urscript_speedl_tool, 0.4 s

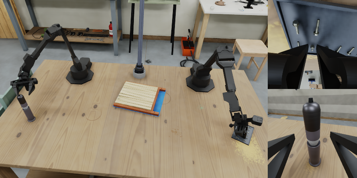R -665 839 895, 24 26 -94, -97 0 -25, 60. L 641 988 698, 46 85 -27, 50 0 86, 13. Camera 1005, 0 66 75, 100 0 0

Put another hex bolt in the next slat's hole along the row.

speedl(in_tool([0.000, 0.000, 0.000, 0.00, 0.00, 0.00]), a=5) # right
rq_move(24) # right
speedl(in_tool([-0.002, 0.002, 0.001, 0.00, 0.00, 0.00]), a=5) # left
rq_move(248) # left
